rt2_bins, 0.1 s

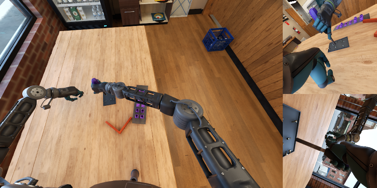R 528 348 152, 76 58 -29, -60 80 1, 0, tips 65 95 79, 21 29 72, 5 27 64, -12 30 64. L 422 479 72, 0 0 -100, -71 71 0, 3, tips 18 -34 107, 18 -60 108, 6 -43 74, -10 -40 66. Base. Head 7 66. Camera 220 7 707, 41 5 -91, 12 -99 0

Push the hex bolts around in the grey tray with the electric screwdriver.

0 129 128 127 128 128 130 255 128 128 128 128 128 128 128 128 128 128 128 128 128 128 128 128 128 128 248 128 128 128 128 128 128 128 128 128 128 128 128 128 128 128 128 128
